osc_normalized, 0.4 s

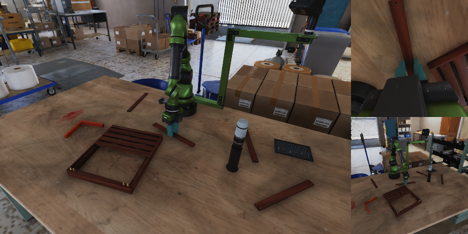R 251 83 28, 0 0 -100, 98 -18 0, 24. Camera 871 459 586, -72 -42 -54, -51 86 1

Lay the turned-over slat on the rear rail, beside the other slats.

[0.178, -0.039, 0.264, 0.008, 0.011, 0.075, 0.55]
